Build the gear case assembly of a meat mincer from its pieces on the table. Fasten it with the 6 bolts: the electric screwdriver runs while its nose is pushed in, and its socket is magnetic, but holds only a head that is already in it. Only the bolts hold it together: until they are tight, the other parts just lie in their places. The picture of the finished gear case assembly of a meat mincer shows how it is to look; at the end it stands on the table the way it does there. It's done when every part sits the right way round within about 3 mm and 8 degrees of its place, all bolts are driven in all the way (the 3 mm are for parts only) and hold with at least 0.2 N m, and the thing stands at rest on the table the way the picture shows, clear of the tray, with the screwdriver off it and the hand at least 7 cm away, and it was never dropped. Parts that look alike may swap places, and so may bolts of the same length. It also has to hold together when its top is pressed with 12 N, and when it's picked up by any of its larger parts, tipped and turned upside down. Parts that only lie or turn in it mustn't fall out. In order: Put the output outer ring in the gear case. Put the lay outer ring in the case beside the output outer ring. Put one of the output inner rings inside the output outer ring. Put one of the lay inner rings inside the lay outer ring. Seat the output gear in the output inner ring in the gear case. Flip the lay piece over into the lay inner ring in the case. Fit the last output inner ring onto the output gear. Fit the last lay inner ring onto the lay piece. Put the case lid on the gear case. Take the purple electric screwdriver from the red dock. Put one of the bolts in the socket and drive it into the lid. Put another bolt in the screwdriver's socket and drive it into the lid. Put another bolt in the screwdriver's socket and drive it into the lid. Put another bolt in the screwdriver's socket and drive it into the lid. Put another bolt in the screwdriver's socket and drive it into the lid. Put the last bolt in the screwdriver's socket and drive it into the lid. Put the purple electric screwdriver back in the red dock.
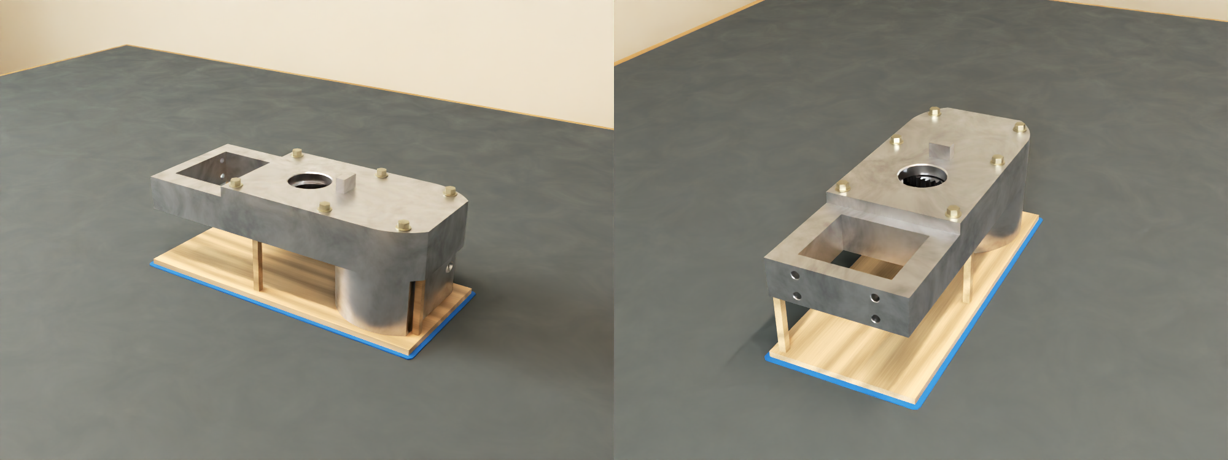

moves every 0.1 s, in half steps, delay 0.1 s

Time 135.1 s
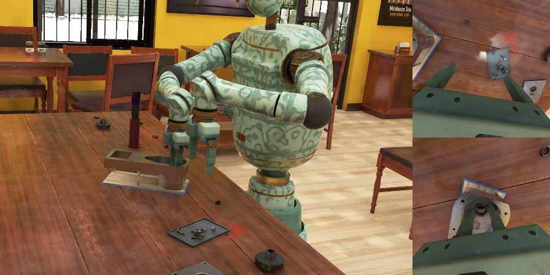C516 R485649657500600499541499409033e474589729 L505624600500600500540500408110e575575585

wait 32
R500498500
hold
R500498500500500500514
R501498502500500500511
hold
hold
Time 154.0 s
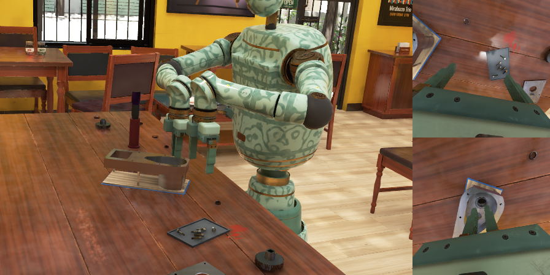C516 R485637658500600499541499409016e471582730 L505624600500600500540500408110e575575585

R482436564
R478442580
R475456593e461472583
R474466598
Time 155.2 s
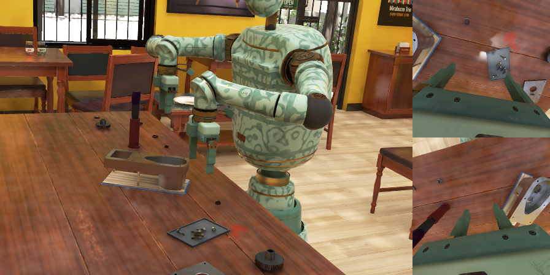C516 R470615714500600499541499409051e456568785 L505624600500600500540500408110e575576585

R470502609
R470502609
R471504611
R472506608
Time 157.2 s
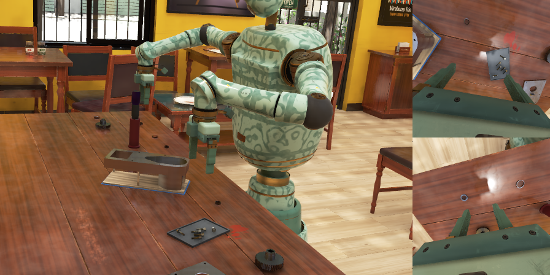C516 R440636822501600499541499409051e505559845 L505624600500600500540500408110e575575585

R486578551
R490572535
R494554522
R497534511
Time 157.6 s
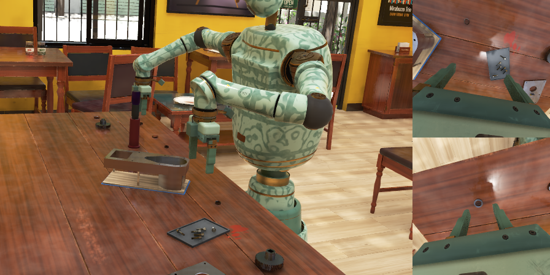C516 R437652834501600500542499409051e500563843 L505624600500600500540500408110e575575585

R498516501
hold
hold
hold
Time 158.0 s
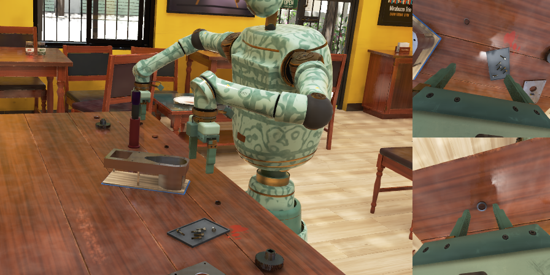C516 R436657835501600500542500409051e498564842 L505624600500600500540500408110e575575585

hold
hold
hold
hold
hold
hold
hold
hold
hold
hold
hold
hold
R501500502
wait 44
R500502500500500500487
R499514498
R499524498
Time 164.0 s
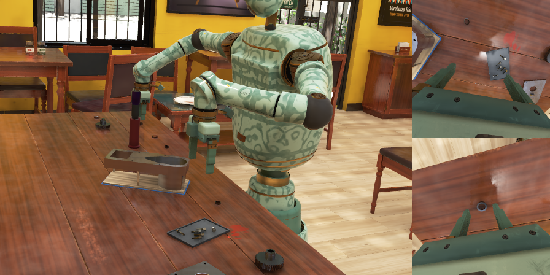C516 R436657835501600500542500409040e498564842 L505624600500600500540500408110e575575585

R499528498499500503500
R500524500
R500516500
R500510500
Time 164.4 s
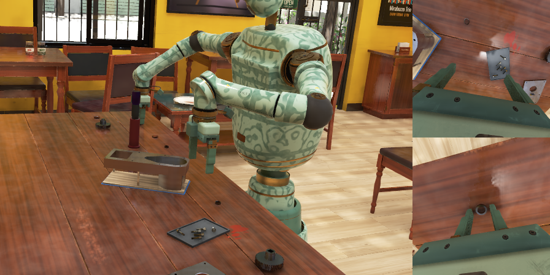C516 R436662835500600500542500409038e496566841 L505624600500600500540500408110e575575585

R500506500
hold
hold
R500502500
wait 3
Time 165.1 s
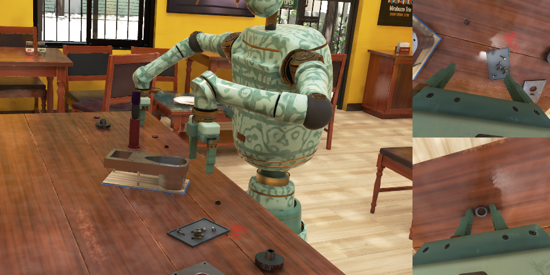C516 R436664835500600499541500409038e495567840 L505624600500600500540500408110e575575585

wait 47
R500498500
R500494500500500500497
hold
R502496499
R502498499500500500497
R500498500
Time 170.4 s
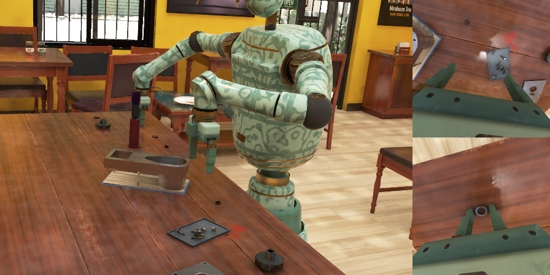C516 R436663835500600499542500409035e496567840 L505624600500600500540500408110e575575585

R500498500500500500497
hold
R500500500500500500497
hold
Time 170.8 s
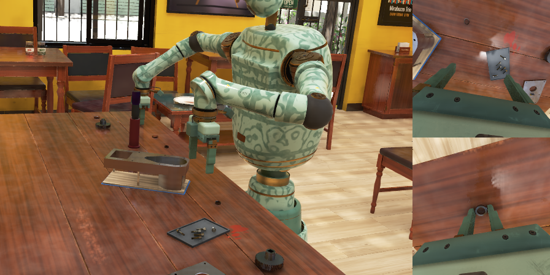C516 R436663835500600499542500409029e496567840 L505624600500600500540500408110e575575585

R500500500500500500497
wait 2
R500498500500500500496
R500498500500500500509
hold
R502500499
hold
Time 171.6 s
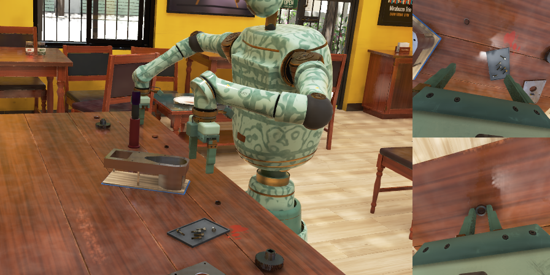C516 R436663835500600500542500409025e496567840 L505624600500600500540500408110e575575585

hold
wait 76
R500496500500500500490
R500490500
R504480498
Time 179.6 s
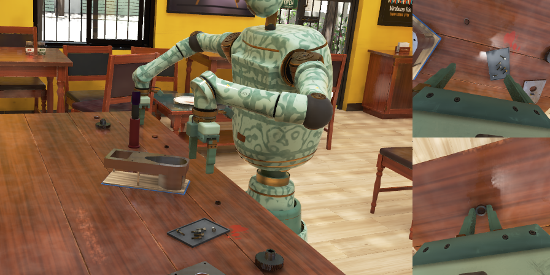C516 R436663835500600500542500409025e496567840 L505624600500600500540500408110e575575585

R511468492
R526458481
R540450469
R550448454
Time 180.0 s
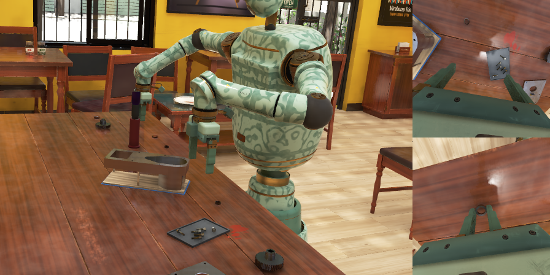C516 R439657833500600500541500409025e500563842 L505624600500600500540500408110e575575585

R556450440
R557456428e539480513
R555460420
R552464415
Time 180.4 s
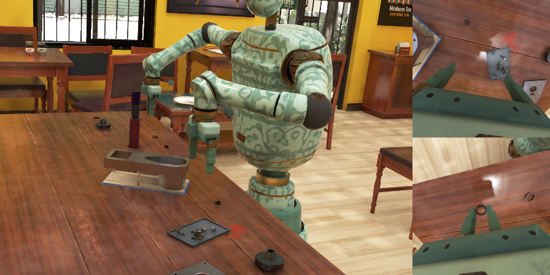C516 R449646821499600500542500409025e509557846 L505624600500600500540500408110e575575585

R549470410
R545474407
R543476404
R539478404
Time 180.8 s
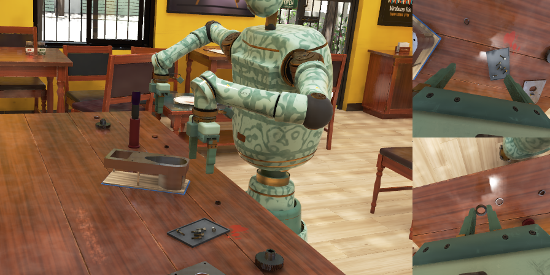C516 R460640803499600500541500409025e510555846 L505624600500600500540500408110e575575585

R537480400
R534482400
R532482399
R529484398
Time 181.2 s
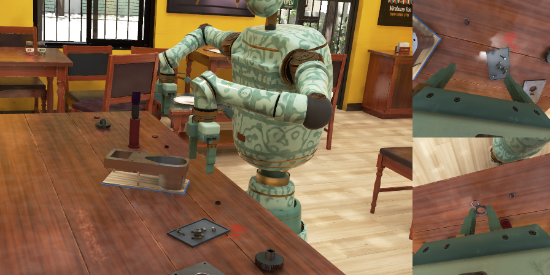C516 R467635782500600500541500409025e501560843 L505624600500600500540500408110e575575585

R527486399e416546446
R524488398
R523488396
R525490395
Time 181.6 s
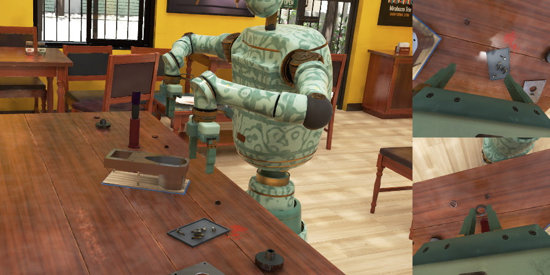C516 R473632761499600500541500409025e484570832 L505624600500600500540500408110e575576585

R522490397
R519490396
R518492395
R515494394e452514383
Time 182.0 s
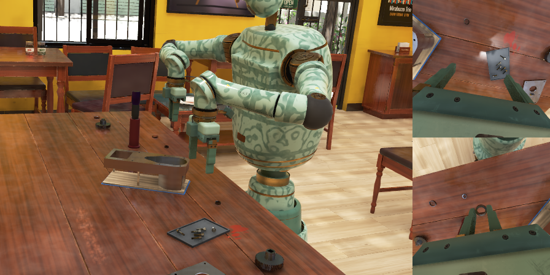C516 R478630739500600500541500409025e467576810 L505624600500600500540500408110e575575585

R513496393
R511496394
R508498393
R504498391e492506388
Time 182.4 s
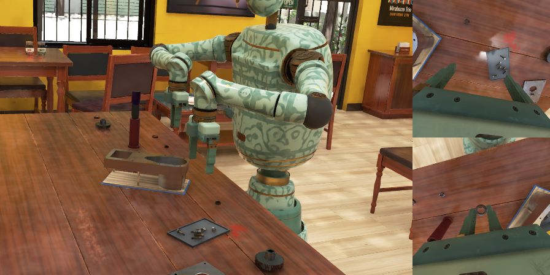C516 R480630716500600500541500409025e458577785 L505624600500600500540500408110e575575585

R501498393
R498500392
R492504393e516510403
R487506396
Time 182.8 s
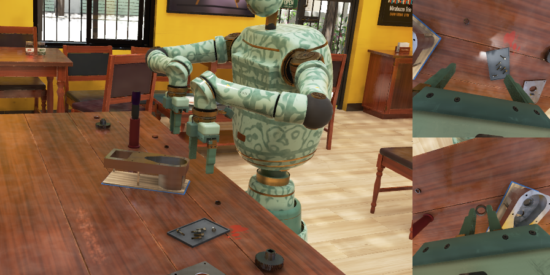C516 R481629693500600500541500409025e458577761 L505624600500600500540500408110e575575585

R482508396
R475510400
R469516410
R466520425
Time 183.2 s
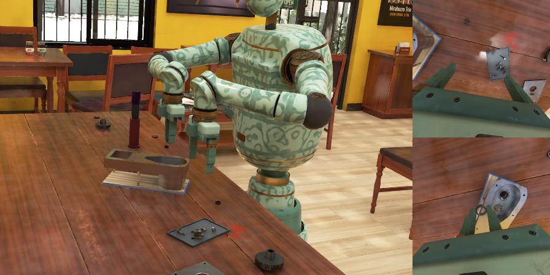C516 R478631671500600500541500409025e463579742 L505624600500600500540500408110e575575585

R469524442
R476522463
R484518484
R491512496
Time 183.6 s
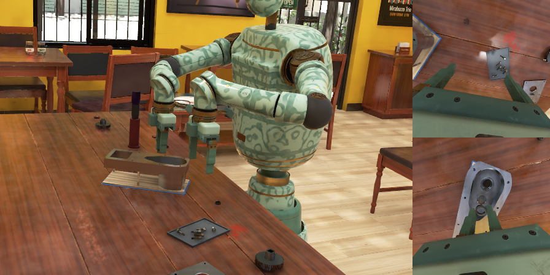C516 R472636658500600500541500409025e470581731 L505624600500600500540500408110e575575585

hold
R498502501
hold
hold
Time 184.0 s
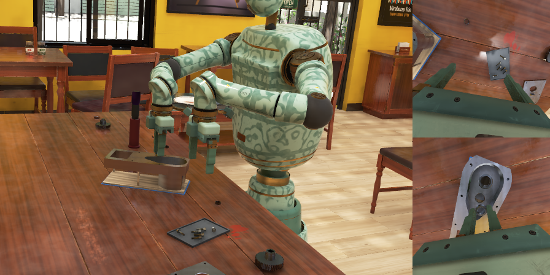C516 R471637657500600499541499409025e471582730 L505624600500600500540500408110e575575585

hold
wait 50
R504502503
R509506504499500503500e502512504
R515512506497500506500
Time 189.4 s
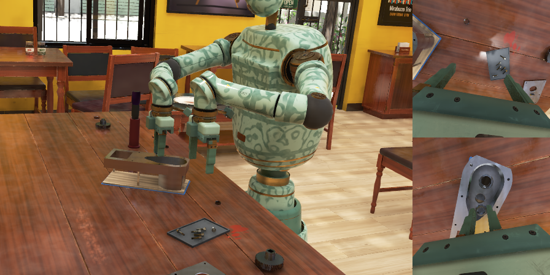C516 R471638658500600499541499409025e470583730 L505624600500600500540500408110e575575585

R515520508497502511500
R513528507495500512500
R506532503495500512500
R500530500494500510500
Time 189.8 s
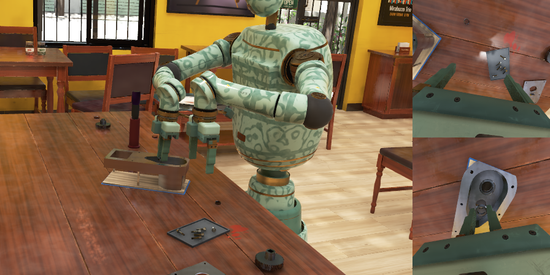C516 R474643659492600496541500409025e471586733 L505624600500600500540500408110e575575585

R498522501498500508500
R500514500498500505500
R500510500
R500508500
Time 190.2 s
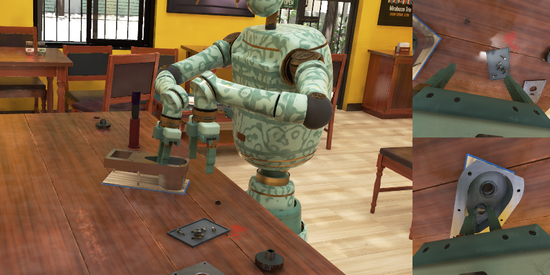C516 R474647659487599494541500409025e471589734 L505624600500600500540500408110e575575585

hold
R502502499
hold
R503502501
